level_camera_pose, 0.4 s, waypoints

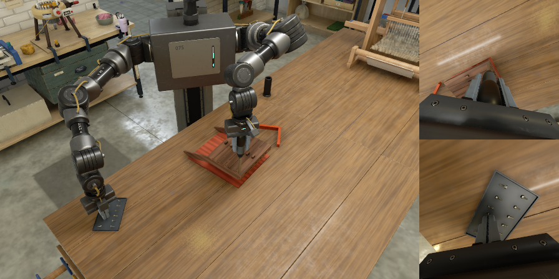R -419 993 707, 0 100 0, 78 0 63, 2. L 92 789 847, 0 100 0, -98 1 -17, 35. Base. Camera 1008, -2 66 75, 100 3 0
R395748427500600500578500563002 L523697462500600500402501483035 B500500500

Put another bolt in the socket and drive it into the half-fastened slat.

R396745427500600500578500563000 L523699462500600500401500483025
